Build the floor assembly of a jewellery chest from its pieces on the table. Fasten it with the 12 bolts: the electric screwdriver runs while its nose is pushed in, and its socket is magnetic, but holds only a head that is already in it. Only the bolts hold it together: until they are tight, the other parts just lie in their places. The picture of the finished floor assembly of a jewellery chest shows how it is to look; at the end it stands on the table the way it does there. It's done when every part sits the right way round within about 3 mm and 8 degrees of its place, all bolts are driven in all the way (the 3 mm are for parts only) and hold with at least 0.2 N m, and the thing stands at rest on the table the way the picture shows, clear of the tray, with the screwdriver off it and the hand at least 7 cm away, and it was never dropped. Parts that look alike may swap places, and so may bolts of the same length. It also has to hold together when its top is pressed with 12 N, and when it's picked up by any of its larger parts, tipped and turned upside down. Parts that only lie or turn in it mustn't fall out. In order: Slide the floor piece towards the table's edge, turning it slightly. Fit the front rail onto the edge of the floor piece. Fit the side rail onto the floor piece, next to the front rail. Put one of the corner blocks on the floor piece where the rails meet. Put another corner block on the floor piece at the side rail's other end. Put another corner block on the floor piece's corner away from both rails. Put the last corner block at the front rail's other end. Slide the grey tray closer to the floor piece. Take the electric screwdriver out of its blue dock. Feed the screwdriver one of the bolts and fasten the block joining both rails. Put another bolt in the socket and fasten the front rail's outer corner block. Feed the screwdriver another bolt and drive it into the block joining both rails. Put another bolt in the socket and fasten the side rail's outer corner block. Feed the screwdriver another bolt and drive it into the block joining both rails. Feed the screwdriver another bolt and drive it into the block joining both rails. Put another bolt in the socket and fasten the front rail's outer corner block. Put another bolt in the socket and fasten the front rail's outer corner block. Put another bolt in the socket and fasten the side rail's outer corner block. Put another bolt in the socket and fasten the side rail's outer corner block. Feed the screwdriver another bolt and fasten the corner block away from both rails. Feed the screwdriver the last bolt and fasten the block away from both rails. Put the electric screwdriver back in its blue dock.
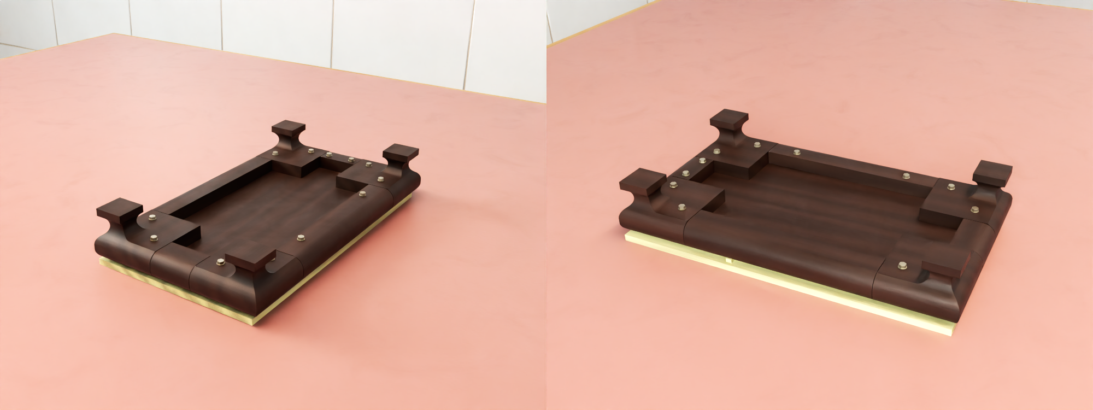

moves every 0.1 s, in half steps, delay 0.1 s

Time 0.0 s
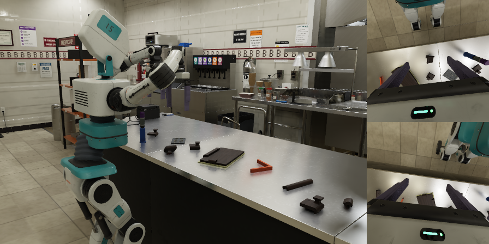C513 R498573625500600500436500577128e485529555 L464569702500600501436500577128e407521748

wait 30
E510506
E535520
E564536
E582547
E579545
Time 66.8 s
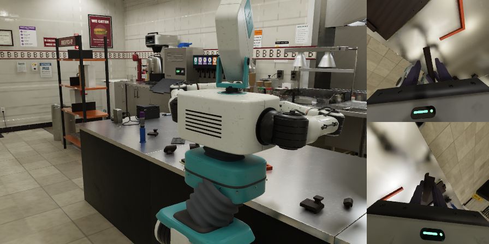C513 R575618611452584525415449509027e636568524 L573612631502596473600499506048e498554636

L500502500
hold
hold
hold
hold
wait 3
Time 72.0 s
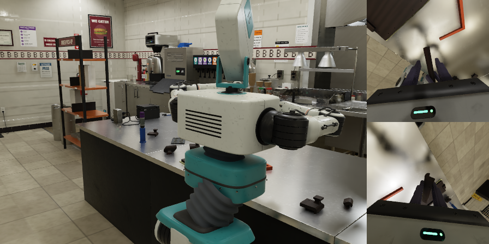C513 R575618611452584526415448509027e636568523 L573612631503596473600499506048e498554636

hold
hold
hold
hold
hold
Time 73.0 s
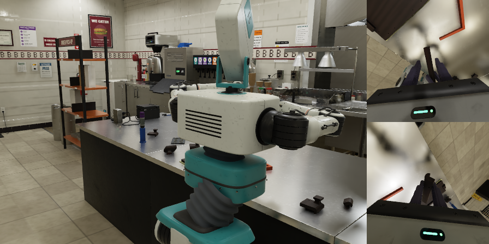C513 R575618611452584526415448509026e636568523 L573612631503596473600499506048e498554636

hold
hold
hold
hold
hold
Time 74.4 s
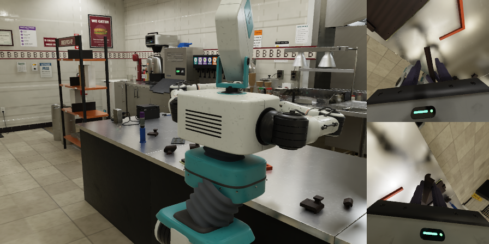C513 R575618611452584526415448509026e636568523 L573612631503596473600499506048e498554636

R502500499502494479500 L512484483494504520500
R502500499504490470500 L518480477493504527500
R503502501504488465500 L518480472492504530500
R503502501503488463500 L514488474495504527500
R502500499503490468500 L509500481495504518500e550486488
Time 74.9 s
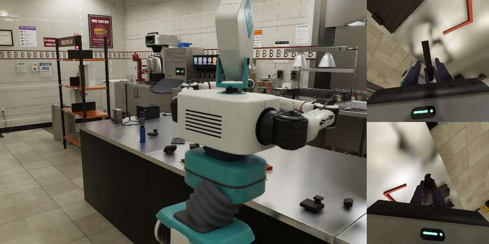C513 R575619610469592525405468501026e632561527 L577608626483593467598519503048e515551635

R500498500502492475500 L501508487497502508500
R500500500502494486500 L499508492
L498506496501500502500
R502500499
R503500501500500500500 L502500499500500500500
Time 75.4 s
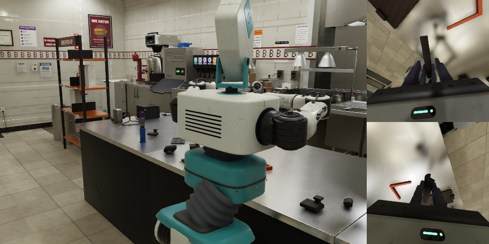C513 R575619611486596525401487494026e627555530 L578609623474590466596528501048e521550634

R500500500
hold
hold
hold
hold
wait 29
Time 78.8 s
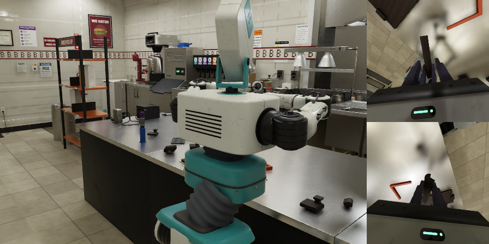C513 R576619610486596525401487494026e627555530 L578609623474590466596528501048e522550634

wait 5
L498504501
L497510497
L492520493498500501500
L491528489
L490532487499500503500e495506502
L489530490
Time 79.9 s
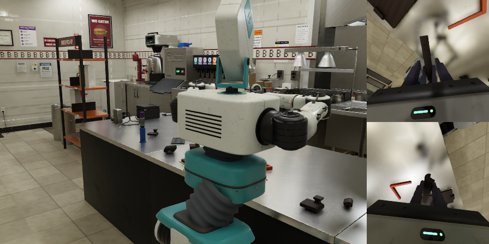C513 R575619610486596525401487494026e627555530 L577613621474590465596528501048e520551634

L491524491
L495518494
L497510497
hold
hold
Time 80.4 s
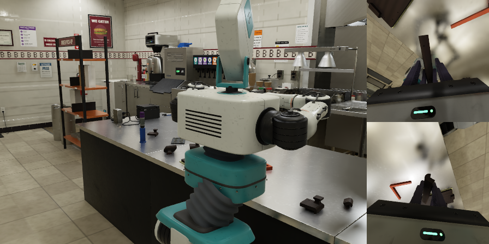C513 R576619610486596525401487494026e627555530 L575619619473590465596529501048e519553635

L500500500500500500460
L500500500500500500460
L500500500500500500460
hold
L500500500500500500460
L500500500498500501490
L500500500498500501490
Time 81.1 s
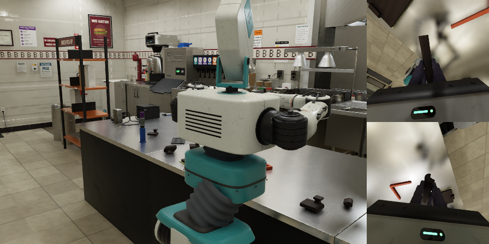C513 R575619610485596525401486494026e628555530 L574619619473590465596529501027e518553635

L500500500500500500490
hold
hold
hold
hold
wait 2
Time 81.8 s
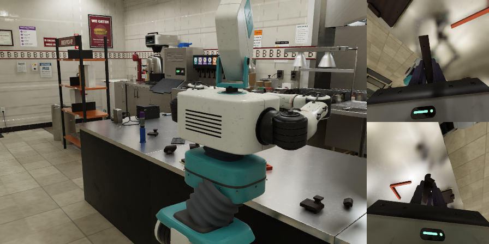C513 R575619611485596525401486494026e628555530 L575619619473590465596529501026e519553635

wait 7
R500500500500500500520
hold
hold
hold
hold
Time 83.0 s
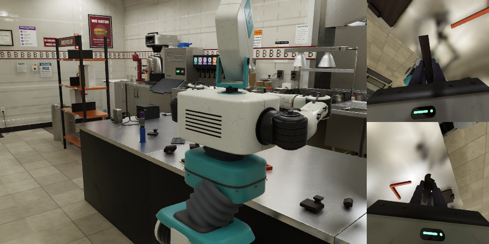C513 R575619611485596525401486494038e628555530 L574619619473590465596529501026e519553635

hold
hold
R500494500
R501486497
R503474492
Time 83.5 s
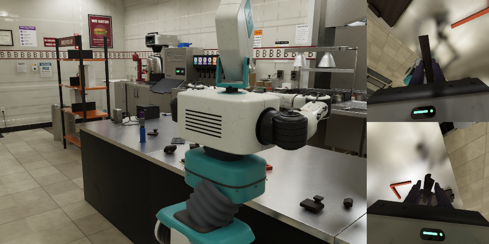C513 R576618610485596525401486494046e628555530 L574619619473589465596529501026e519553635

R504464489 L500500500500502500500
R506456489 L498502505502506499500
R508452488 L493506514503510497500
R508458490 L486514526503518492500
R507470490 L477522537503528488500
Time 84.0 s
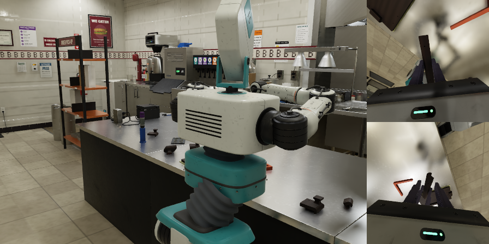C513 R577607608485596526401486494046e629549528 L573620621473590467596527495026e518553635

R502484495 L469530552504538485500
L465536564507544481490
L464538567508548479490
L464536567508548479490
R500500500 L464536565509548481500
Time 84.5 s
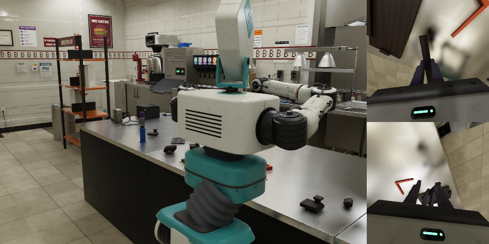C513 R578604607485596525401486494046e630547527 L565629637479596482590512459020e507556636

L463538563509550481500
L465538564508550479500
L467538563506548480500
L472536554505542482500
L477532546506534484500
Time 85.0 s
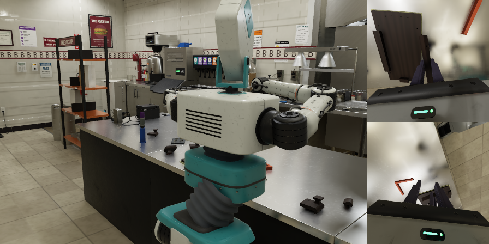C513 R578604607485596525401486494046e630547527 L555640655492600496564502423020e490560635

L484526532504524489500
L491520519504514494500
L495512509
L498504501500502500500
hold
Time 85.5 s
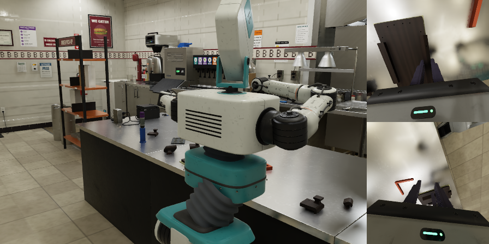C513 R578604607485596525401486494046e630547527 L552646661499600500551500414020e484563634

hold
hold
hold
hold
hold
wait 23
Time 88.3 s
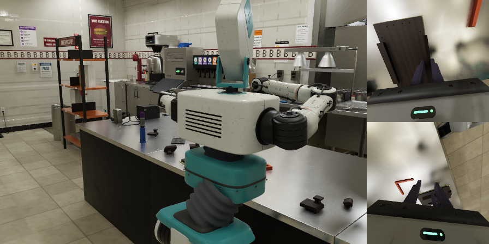C513 R578604607485596525401486494046e630547527 L552646661499600499551500414020e484563634

hold
hold
hold
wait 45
L500494500
L502484499499498498500
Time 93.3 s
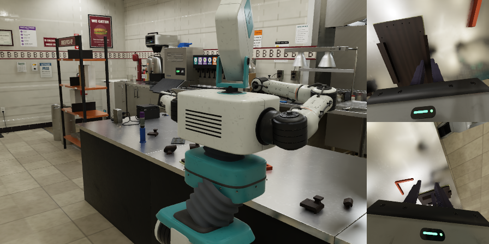C513 R578604607485596525401486494046e630547527 L552645661499600499551500414020e484563634

L512472492498494496500e500486500
L526464484495486494500
L542462472493476490500
L559464460489468485500
L573464454486462480500
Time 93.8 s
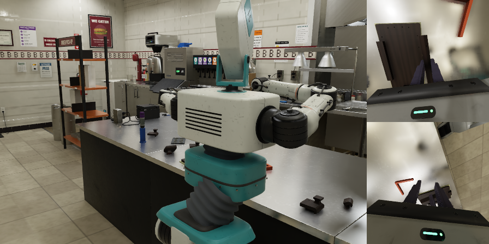C513 R578604607485596525401486494046e630547527 L559637656506600495562493422020e484560634

L581464450484458479500
R504500500501500497500 L584464449484456479500
R513500499505498491500 L584464449484456479500
R523500496510496484496 L583464451486456478500e512490501
R537500494516494477500 L583462451486456478500
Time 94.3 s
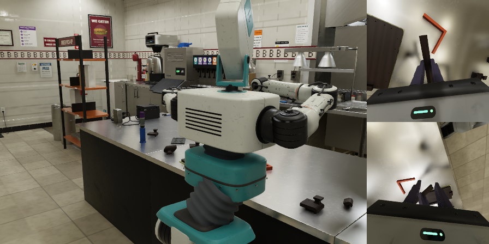C513 R580604606489596528401491493046e631546527 L581627642529595488584469455020e488560635

R552500494522492470500 L584460453486456478500
R562500496527490463506 L585462455483456477500
R566500494528488461500 L581466456484456479500
R564500491527488459500 L572468461486460480500
R562498492528488461500 L562470467490466483500e525490502
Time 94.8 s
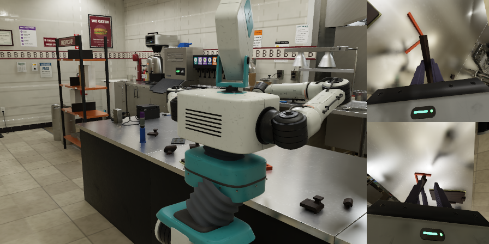C513 R595604605515586549404525486042e637540519 L604617630551586492586449497020e494558636

R559498495526490462500 L548478474490474487500
R555500499523492468500 L530486484494484492500
R543504507517492475500
R531508510512494483500 L502498499
R519512513507498490500
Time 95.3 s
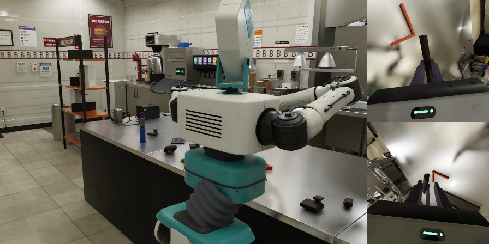C513 R609605605533566568418555486042e642538511 L613613625559581497580442514020e499557636

R511510510
hold
hold
hold
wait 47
R502502504
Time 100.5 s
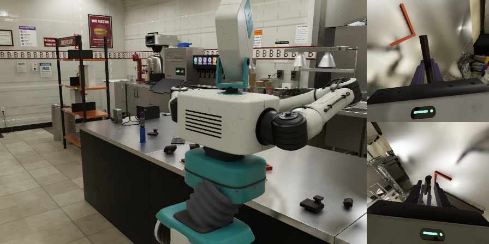C513 R611606606534563569419558487042e642540512 L613613625559581497580442514020e499557636

R505508511
R509516520499500503500
R512520525
R512522525499502503500
R510522522
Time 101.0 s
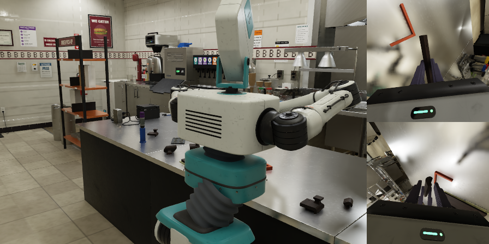C513 R613610611534564569419556487042e642542513 L613613625559581497580442514020e499557636

R508516518498500501500
R505510511
R502506505
hold
hold
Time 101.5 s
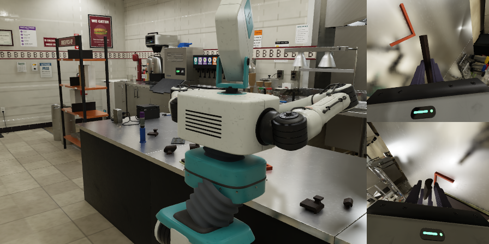C513 R615613615533565568418556487042e641545516 L613613625559581497580442513020e499557636

R500500500500500500460
R500500500500500500460
R500500500500500500460
hold
R500500500500500500478
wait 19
L500500500500500500528
hold
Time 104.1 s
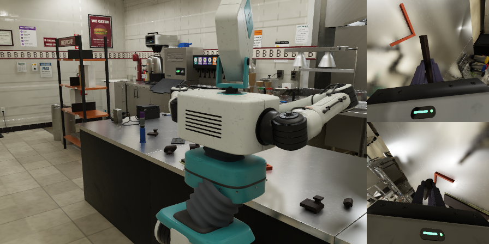C513 R615613615533565568418556487021e641545516 L613613625559581497580442514020e499557636

hold
hold
hold
L496496500
L491488500
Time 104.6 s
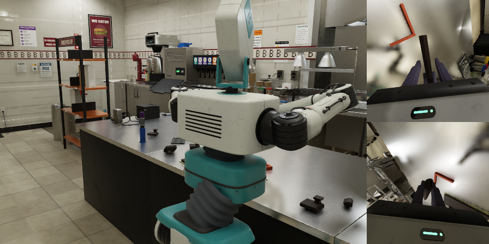C513 R615613615533565568418556487021e641545516 L613613625559581497580442514048e499557636

L485478500498500501500
L480472500499500503500
R502500499501500493500 L480470500499500512500
R502498499503498483500 L485472500499502522500
R502498499504496476500 L496478502498504534500
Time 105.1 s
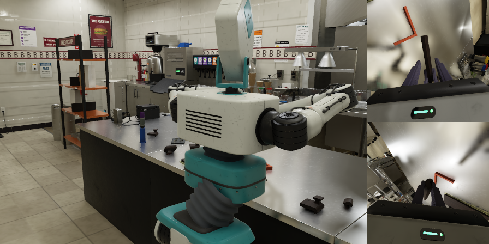C513 R615613615535564568419557487021e641545516 L609607625556583496582445514048e497555636

R502498499505496472500 L505486502496504544500
R503498501505498473500 L512490501496504550500
R500496500504498476500 L515490500495504553500
R499498498502498486500 L515488500497504552500
L512488503497504547500
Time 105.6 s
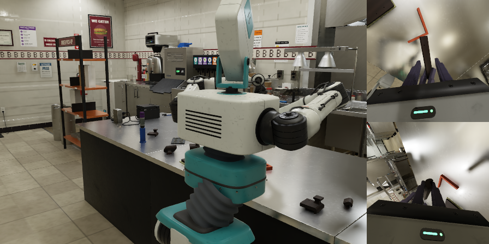C513 R615612614546552572436575487021e635544521 L610603625518598491598483512048e524545632

L510490502499502538500
L507494501499502527500
L503496503500500515500
hold
hold
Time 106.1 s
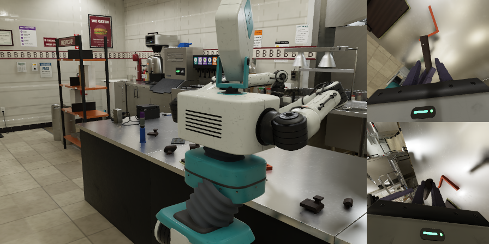C513 R615612614547551572437577487021e635544522 L613600625486598488599515509048e549543619

hold
hold
hold
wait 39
L500502500
L497510499501500502500
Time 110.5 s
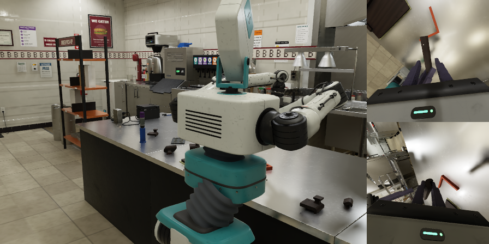C513 R615612614547551572437577487021e635544522 L613600625487598489598515510048e549543619

L495520498500500504500
L494530496501502506500
L492536497501502506500
L492534497500500504500
L495530498500500504500
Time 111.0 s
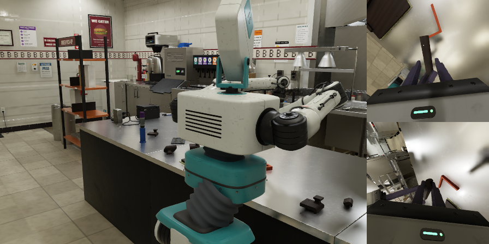C513 R615612614547551572437577487021e635544522 L611607625482598490598519509048e550546620

L497522497499500503500
L498512496
hold
L500502500
L500500500500500500495
L500500500
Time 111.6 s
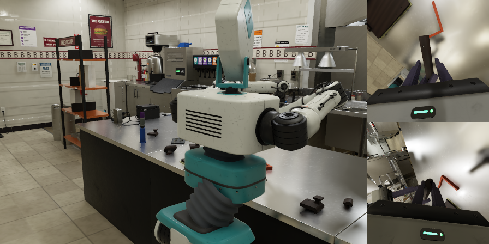C513 R615612614547551572437577487021e635544522 L610612624481597489598520509048e549548620

hold
L500500500500500500495
hold
L500500500500500500495
hold
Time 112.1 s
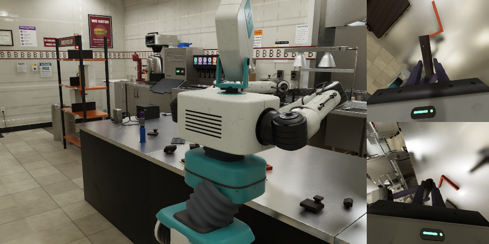C513 R615612614547551572437577487021e635544522 L610611624481597489598520509032e549548620

L500500500500500500495
hold
L500500500500500500495
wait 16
R502500499500500500520
hold
hold
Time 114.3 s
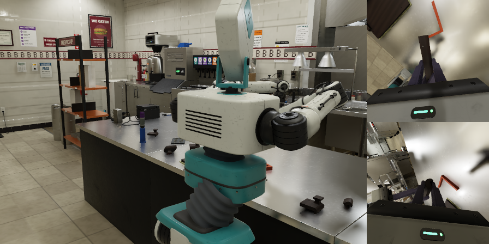C513 R615612614547551572437577487021e635544522 L610612624481598489598520509028e549548620

hold
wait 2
R498498501
R497498497
R494494492
R491490484
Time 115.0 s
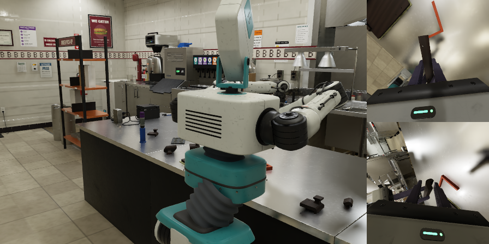C513 R615612614547551572437577487041e635544522 L610612624481598489598520509028e549548620

R486484478
R481480469
R479476463
R479474463
R480478470 L498500501
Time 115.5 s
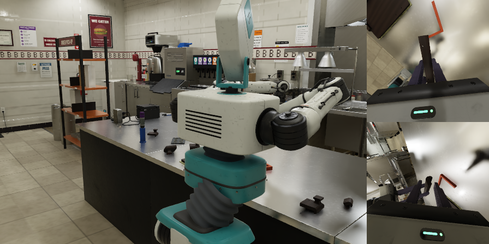C513 R611607607547551573437577487041e635539520 L610612624481598489598520509028e549548620

R484484479 L496500502500502500500
R489490485 L490506507500506500500
L480512514499512498500
L465520525500520496500
L449526537499530494500e436500538
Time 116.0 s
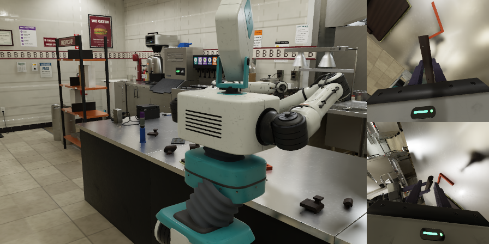C513 R607603601547551572437576487041e635536519 L608613626481598490598520504028e547548622

L435532541499536492500
L428534544499538492500
L424538545499540492500
L424540545499540492500
L426540545499540492500
